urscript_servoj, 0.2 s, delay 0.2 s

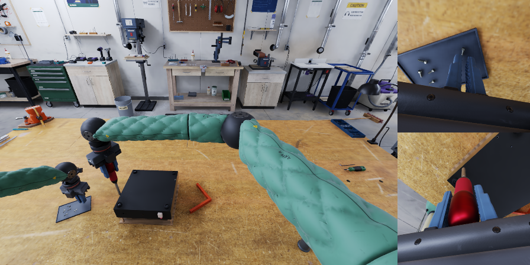R joints 85 -9 -94 78 -95 86 27, 670 379 1041, 0 0 -100, 86 -50 0, 35. L joints 72 69 -103 88 -97 59 18, 707 613 791, 0 0 -100, -7 -100 0, 8. Torso joints 794. Camera 155 11 1574, 84 0 -54, 1 -100 1
servoj([1.4790, -0.1498, -1.6319, 1.3677, -1.6582, 1.5006, 0.4779]) # right
rq_move(175) # right
servoj([1.2570, 1.2003, -1.8028, 1.5396, -1.6873, 1.0365, 0.3142]) # left
rq_move(237) # left
set_torso([0.794])

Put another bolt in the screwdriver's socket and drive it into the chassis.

servoj([1.4761, -0.1518, -1.6343, 1.3657, -1.6605, 1.4982, 0.4783]) # right
rq_move(198) # right
rq_move(234) # left
